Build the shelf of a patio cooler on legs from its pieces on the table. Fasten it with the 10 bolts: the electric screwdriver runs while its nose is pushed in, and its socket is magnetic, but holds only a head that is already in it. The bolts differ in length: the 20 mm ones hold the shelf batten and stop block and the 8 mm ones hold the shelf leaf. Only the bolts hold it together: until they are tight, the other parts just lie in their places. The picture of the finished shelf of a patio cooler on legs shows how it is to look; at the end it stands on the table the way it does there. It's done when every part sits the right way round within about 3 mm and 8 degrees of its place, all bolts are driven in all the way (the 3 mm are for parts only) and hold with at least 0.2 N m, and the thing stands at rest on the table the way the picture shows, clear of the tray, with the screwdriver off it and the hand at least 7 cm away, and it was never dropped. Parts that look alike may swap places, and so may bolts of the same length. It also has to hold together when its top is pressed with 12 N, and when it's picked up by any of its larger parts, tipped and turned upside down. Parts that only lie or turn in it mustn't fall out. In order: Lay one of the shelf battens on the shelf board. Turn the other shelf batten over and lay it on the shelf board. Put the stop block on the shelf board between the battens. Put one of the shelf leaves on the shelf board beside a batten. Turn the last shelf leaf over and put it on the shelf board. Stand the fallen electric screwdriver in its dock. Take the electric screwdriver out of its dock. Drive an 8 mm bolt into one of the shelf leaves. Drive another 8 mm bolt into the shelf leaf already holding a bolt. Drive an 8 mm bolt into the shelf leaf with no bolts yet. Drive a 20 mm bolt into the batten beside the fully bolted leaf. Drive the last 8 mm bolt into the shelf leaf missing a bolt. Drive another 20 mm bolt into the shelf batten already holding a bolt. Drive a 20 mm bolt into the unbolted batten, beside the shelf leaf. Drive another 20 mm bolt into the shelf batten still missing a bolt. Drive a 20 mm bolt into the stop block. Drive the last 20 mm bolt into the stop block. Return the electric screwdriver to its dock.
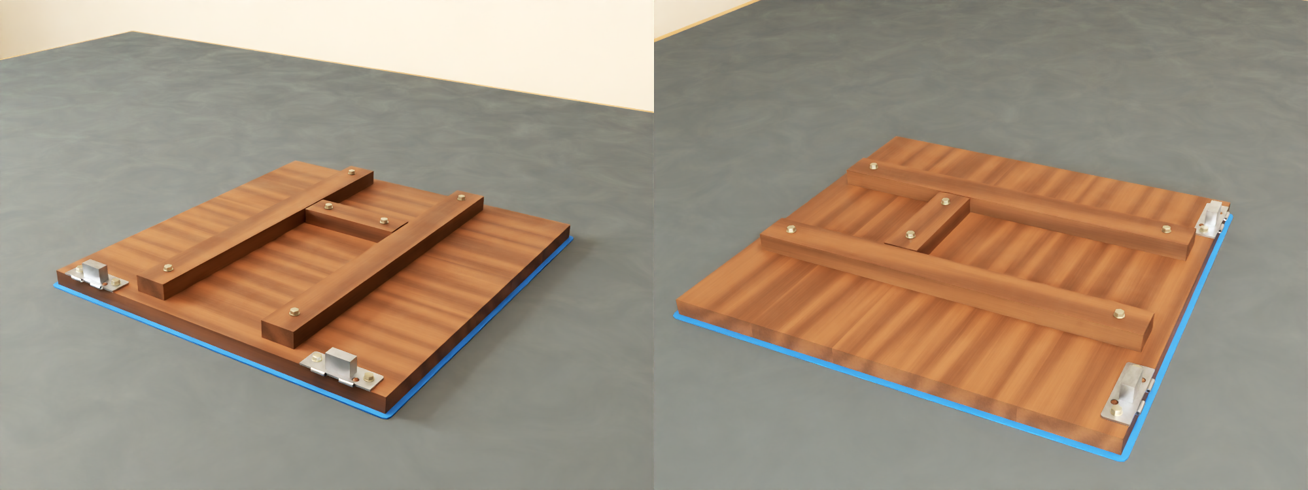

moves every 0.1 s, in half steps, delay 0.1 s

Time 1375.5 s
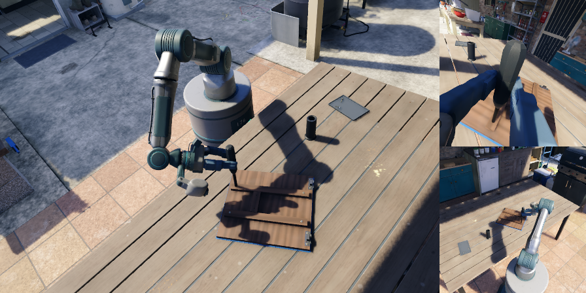C546 R483710426596529501501500400029e443632497

hold
hold
R501504504
hold
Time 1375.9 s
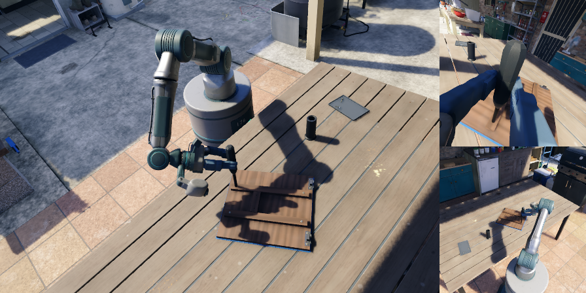C546 R483710426596529501501500400029e443632497

hold
R501504504
hold
hold
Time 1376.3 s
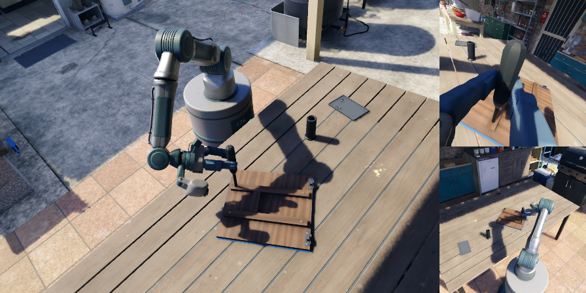C546 R483710426596529501501500400029e443632497

R501504504
hold
hold
hold
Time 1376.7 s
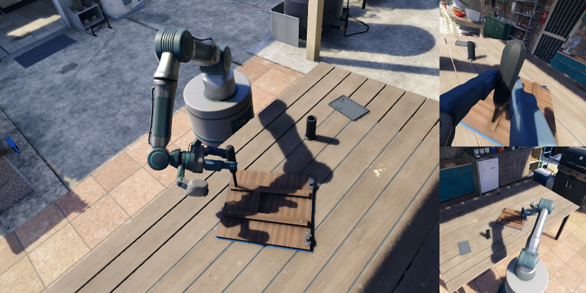C546 R483710426596529501501500400029e443632497

hold
R501506504
hold
hold
R503504503
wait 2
R501504504
hold
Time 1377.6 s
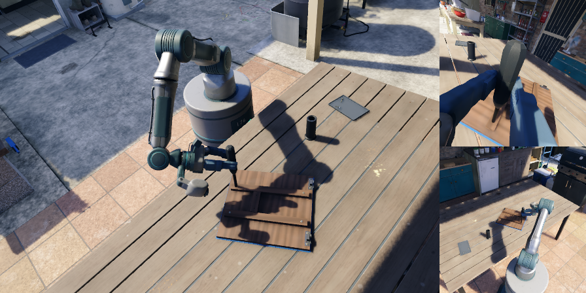C546 R483710426596529501501500400029e443632497

hold
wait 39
R501500504
R501482502
R504464507500498500500
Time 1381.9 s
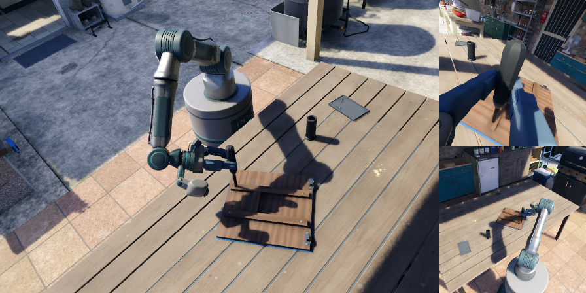C546 R483710426596529501501500400029e443632497

R520460521500494500500
R537466540500486500500
R559482560500480500500
R572494575500474500500
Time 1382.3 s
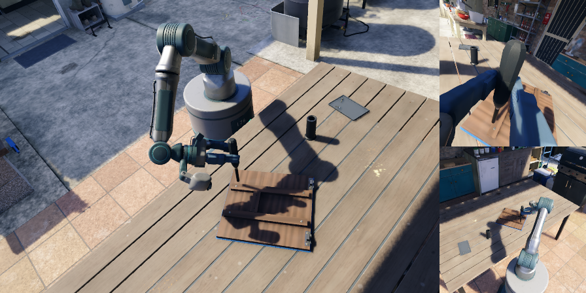C546 R487704430595529506506501400029e446628500

R579494583502472499500
R577494584503472501500
R577494584501472502500
R579494583500470500500
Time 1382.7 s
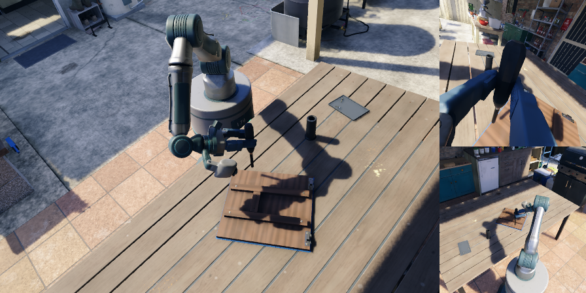C546 R503703445593530523524501403029e455623503

R580494585500470500500
R580494587501472502500
R580494585501472502500
R580494579500472500500
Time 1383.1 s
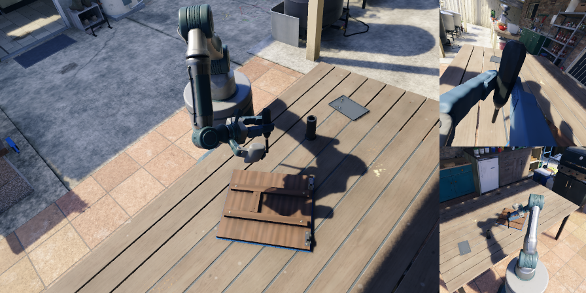C546 R520703463586530541543501410029e465619506

R577496577500472500500
R575498578501472502500
R575500578501472502500
R577500577498472501500
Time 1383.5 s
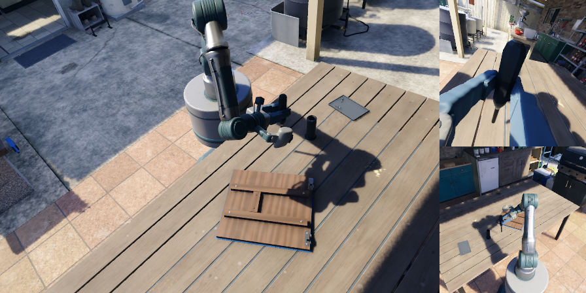C546 R536703479575531558560502420029e476616510

R578498579498472501500
R578496579498472501500
R578494579500472500500
R580494579500472500500
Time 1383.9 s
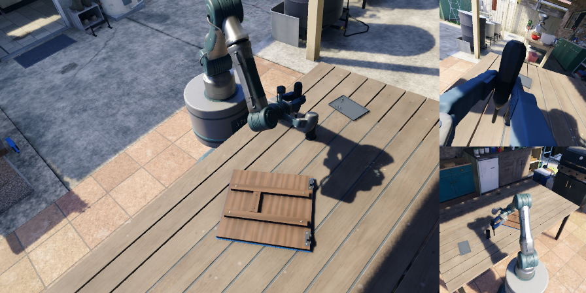C546 R552703495562533572576502434029e488616513

R580494579498474501500
R580496579498474501500
R577496577499474498500
R579498577499472498500
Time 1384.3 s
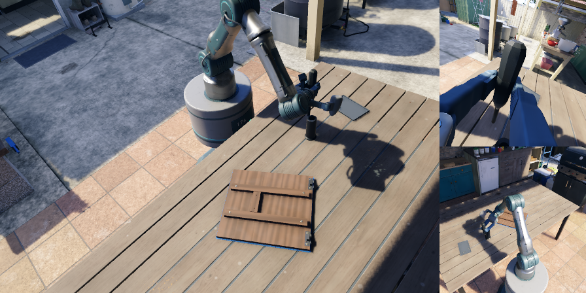C546 R569703511546534582587502451029e501617518

R579498577498472501500
R578496579498474501500
R576496580499474498500
R575498578499474498500
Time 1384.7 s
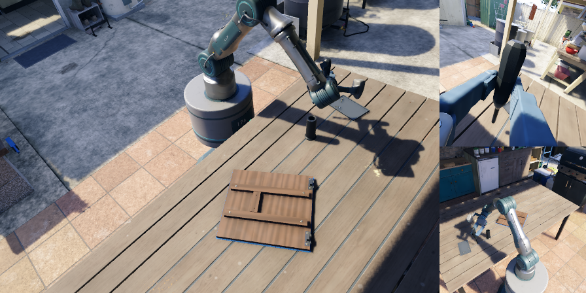C546 R585703528528535590595501470029e514621523

R578500573499474498500
R574502570499474498500
R567512562499478498500
R555524551500486500500
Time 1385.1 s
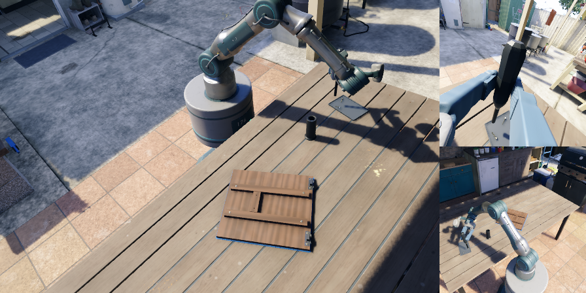C546 R601703543510535593599500490029e529628529

R534532533502494499500
R514530516
R501516504499500498500
hold
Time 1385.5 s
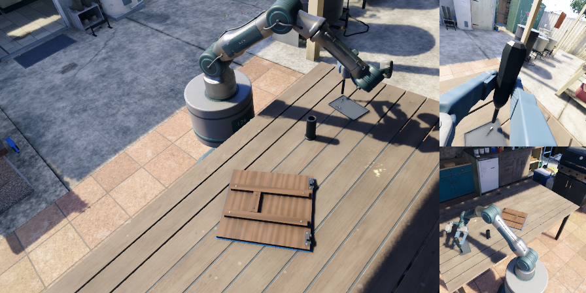C546 R609710551503535594600500497029e537636531

R498496501
hold
hold
hold
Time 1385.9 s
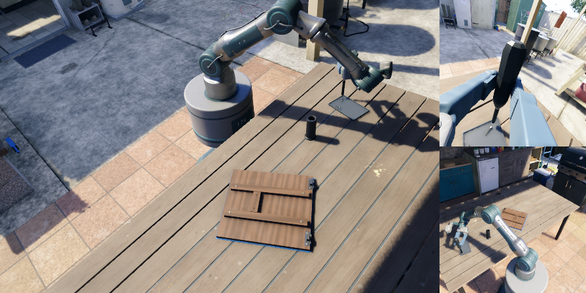C546 R609711551503536593600499497029e537636531

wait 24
R497498497
R495502491
R495506487
R495506487
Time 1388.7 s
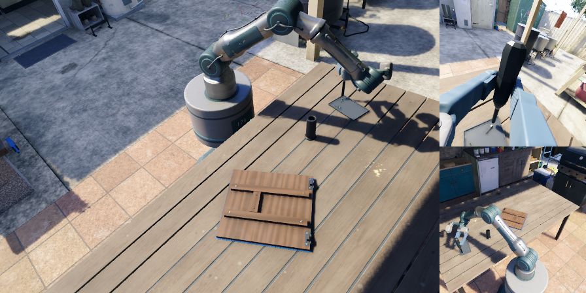C546 R609711550503536593600499497029e538636531

R496504489
hold
R495498497
hold
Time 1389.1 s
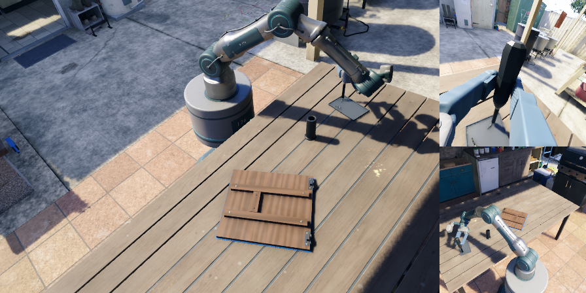C546 R609713548503536593600499497029e538638529

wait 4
R498498501
R498500501
R498502501
R496500499
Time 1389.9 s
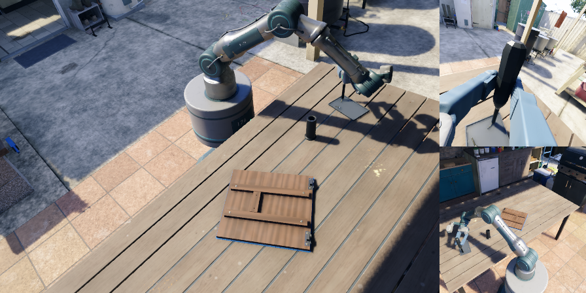C546 R609713548503536593600499497029e538638529

R496500499
R496500499
R496500501
R496500501
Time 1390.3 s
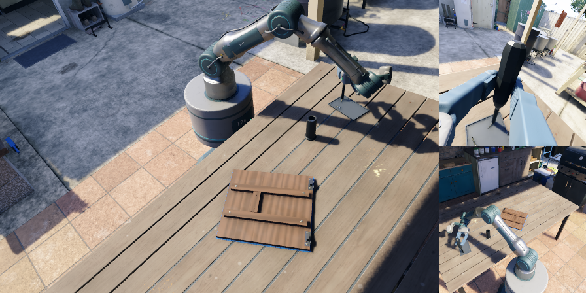C546 R609714548503536593600499497029e538638529

R498496501
hold
hold
hold
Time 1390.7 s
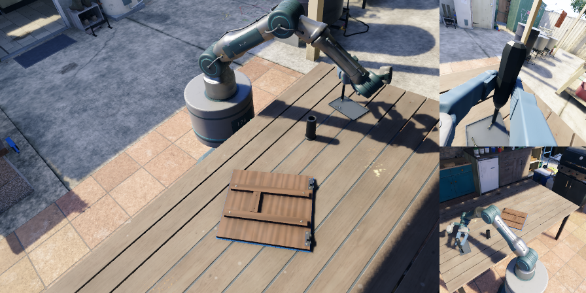C546 R609714548503536593600500497029e538639529

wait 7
R497496499
R497498497
R498498494
R499498492
R499498492
R499498492
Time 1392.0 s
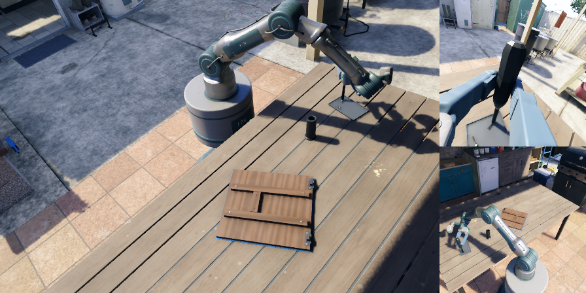C546 R609714547503535594600500497029e539639528

R499498492
R499498492
R497498492
R498498494
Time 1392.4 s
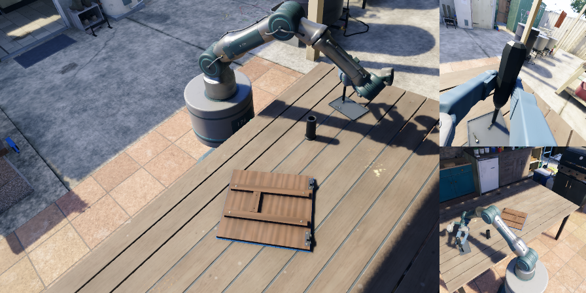C546 R609714545503535594600500497029e539640527

R498498494
R500498494
R499498492
R499498492
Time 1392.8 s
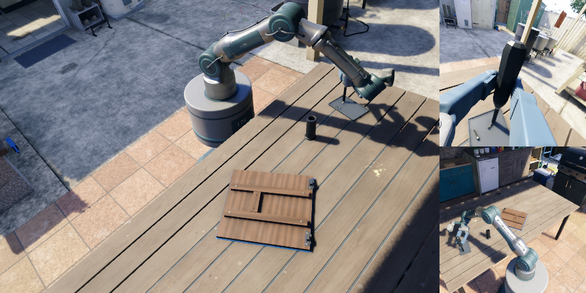C546 R609714544503535594600500497029e539641527

R497498492
R497498492
R499498492
R499498492
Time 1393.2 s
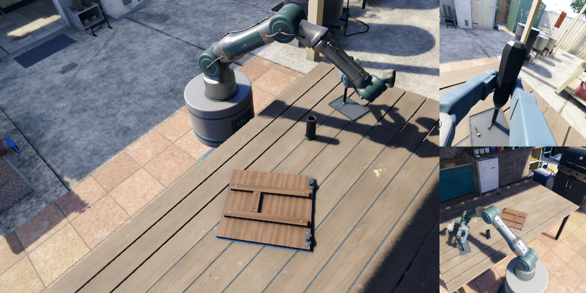C546 R610714542503535594600500497029e539642526

R499498492
R497498492
R497498492
R499498492
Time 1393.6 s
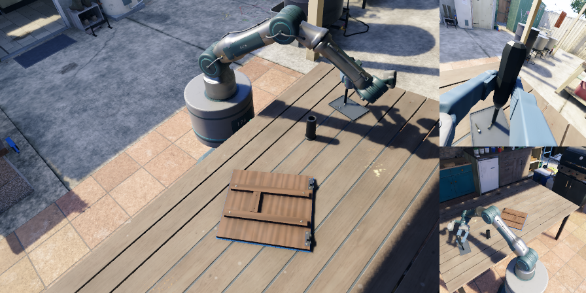C546 R610714541503535594600500497029e539643525

R500496494
R500496494
R500496494
R497496492
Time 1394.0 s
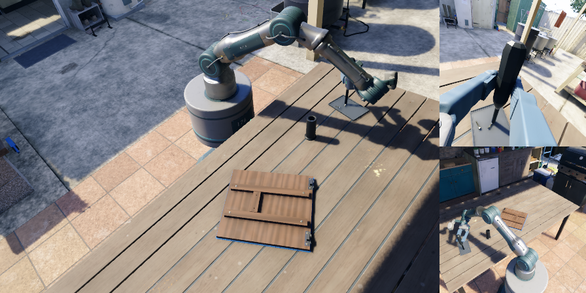C546 R610714539503535593600500497029e539643524

R497496492
R497496492
R498496494
R500496494
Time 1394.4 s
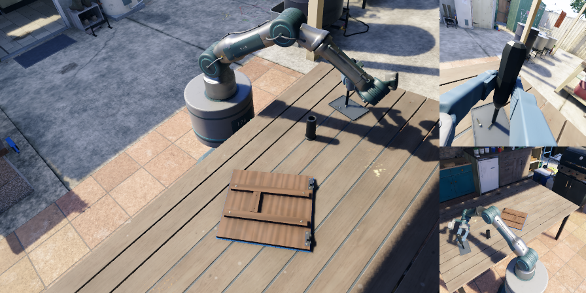C546 R610714538503535593600500497029e539644523

R499496492
R499496492
R498496494
R498496494
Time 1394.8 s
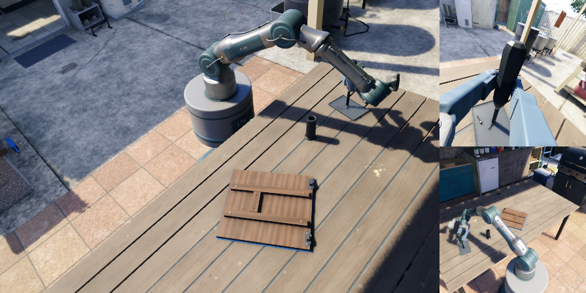C546 R611714536503535593600499497029e539645523

R500496494
R499496492
R497496492
R497496492
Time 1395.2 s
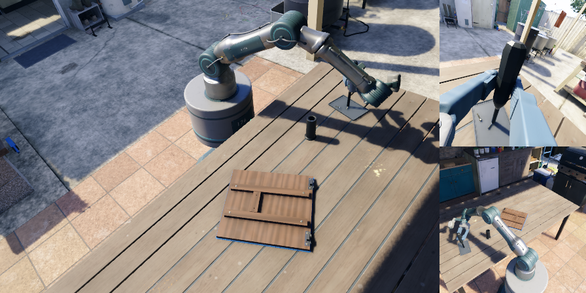C546 R611714535503536593600499497029e540646522

R498496494
R498492494
R497484497
R497476499
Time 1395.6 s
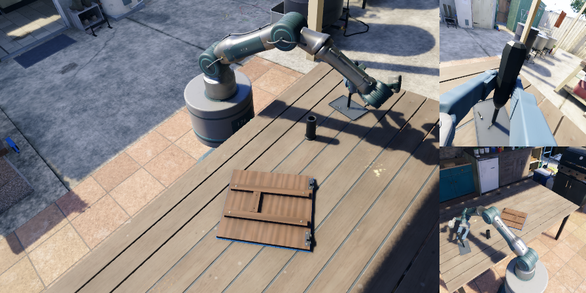C546 R611714533503535593600500497029e540647521

R499476503498500501500
R501484508494500500500
R503492516485500501500
R507500527479500501500
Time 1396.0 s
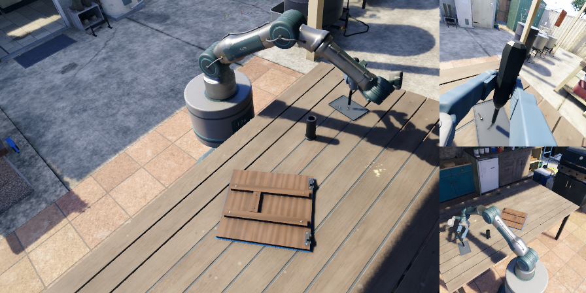C546 R612711534503537593600500497029e539645523

R508506537471500501500
R509510539468500500500
R508510537468500500500
R508510529473500501500
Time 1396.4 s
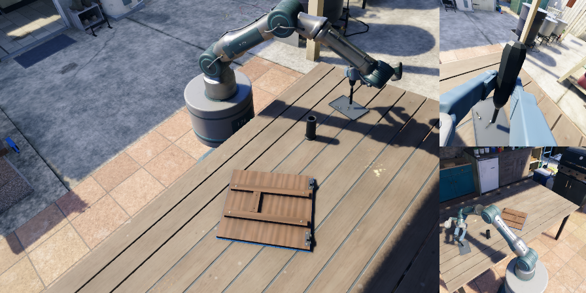C546 R614712541502554584600500498029e538637530

R507506521479500501500
R504502511487502500500
R499498504
hold
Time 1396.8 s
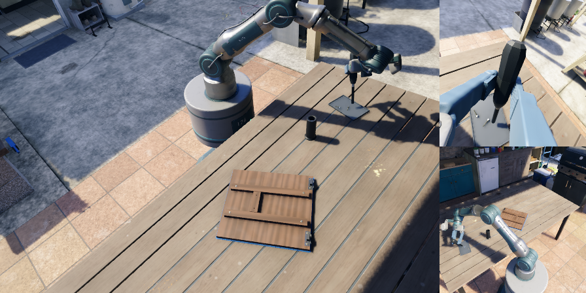C546 R616715546502566575600500497029e537632536

hold
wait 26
R496498501
R496502499498500501500
R493504498
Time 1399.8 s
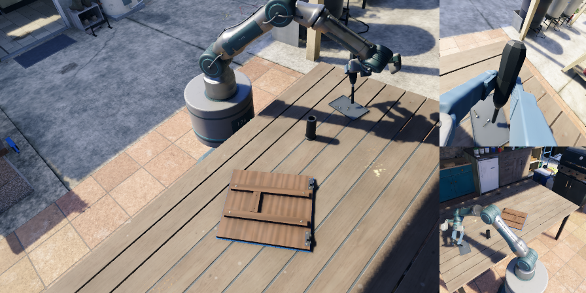C546 R616715546503566575600500497029e537631537

R492506496
R492506496
R494506496
R495504497
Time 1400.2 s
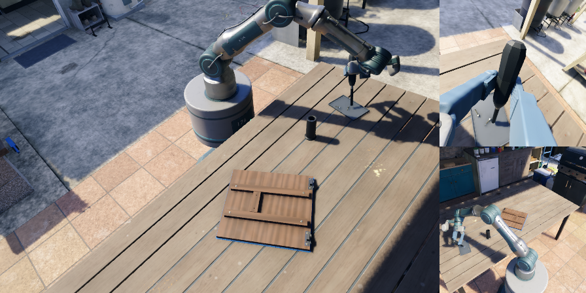C546 R615717545502567574600500497029e537632536

R496506499
R497504499
R497504499
R497502499
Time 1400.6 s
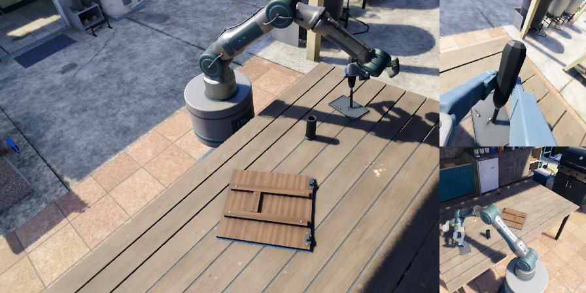C546 R615719545502567574600500497029e537632536

R498502501
R498502501
R498504501
R497496499
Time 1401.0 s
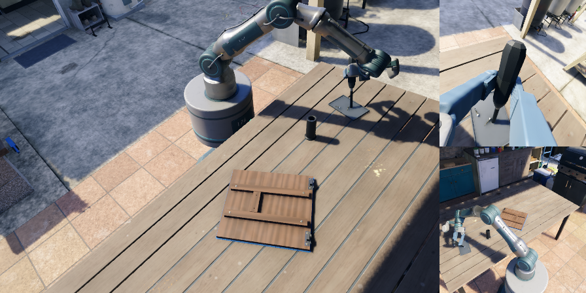C546 R615720545502567574600500497029e537633536

hold
hold
hold
hold
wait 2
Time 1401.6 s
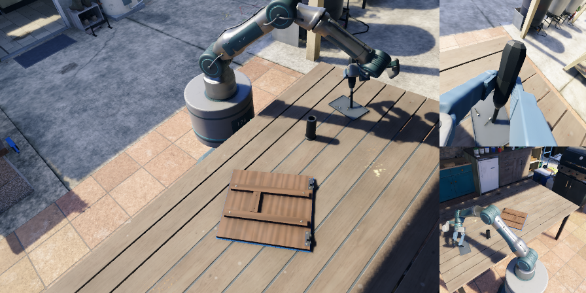C546 R615720545502567574600500497029e537633536

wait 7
R496496501
R493494504
R490494508500500500500
R486494509
R485496507
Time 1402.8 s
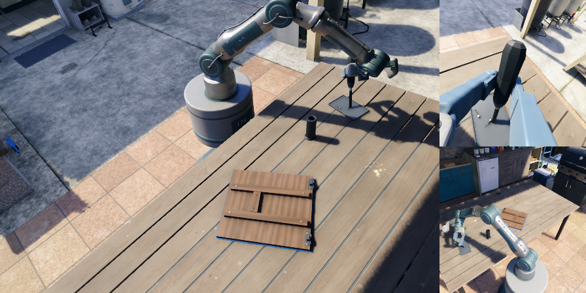C546 R614720546502567574600500497029e537632536

R487494505
R489496504
R491496503
R492496503
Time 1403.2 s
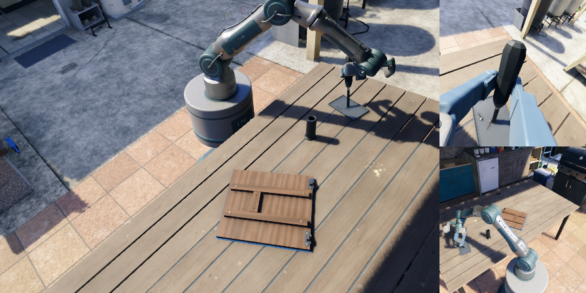C546 R612720547502567574600500497029e535630537

R492496503
R492496501
R492496501
R494494500
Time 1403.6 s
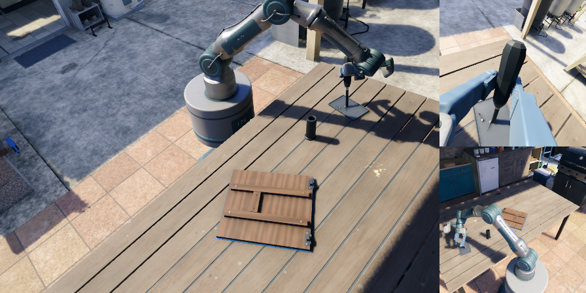C546 R611720547502567574600500497029e535629537

R496488499
R498482501
R499484509494500500500
R494490521487500500500
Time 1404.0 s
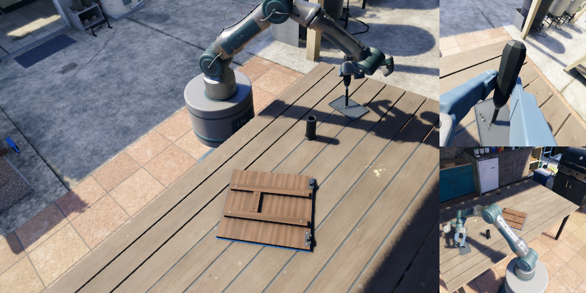C546 R611718548502567574600500497029e534629538

R490502533481500500500
R488512540479500501500
R491514535479500501500
R494510525484500501500
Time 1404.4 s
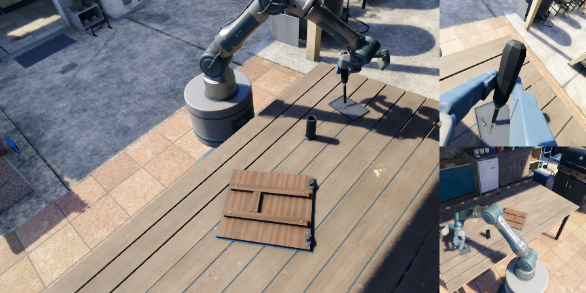C546 R609720555502577564600500497029e532623544

R496502512492500501500
hold
hold
hold
R496496501
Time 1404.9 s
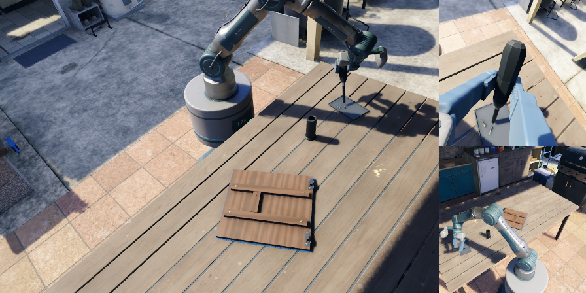C546 R609722557502580560600500497029e531621548

hold
hold
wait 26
R499498503496500499500
R498504507490500501500
